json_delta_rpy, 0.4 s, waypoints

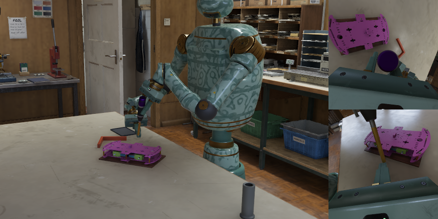R 396 -141 65, 23 83 -51, 96 -27 0, 0. L 419 -67 205, 43 -26 -86, 20 -91 37, 31. Base. Camera 1194 1558 626, -47 -85 -23, -88 48 1

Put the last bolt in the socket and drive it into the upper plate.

{"right": {"position": {"x": 1.0, "y": 1.6, "z": 2.9}, "rotation": {"roll": 0.7, "pitch": 0.1, "yaw": 0.0}, "grip": 0.11}, "left": {"position": {"x": -2.3, "y": 0.0, "z": 1.7}, "rotation": {"roll": -0.4, "pitch": 0.7, "yaw": -0.4}, "grip": 0.00}, "base": {"forward": 0.0, "left": 0.1, "turn_left": 0.0}}
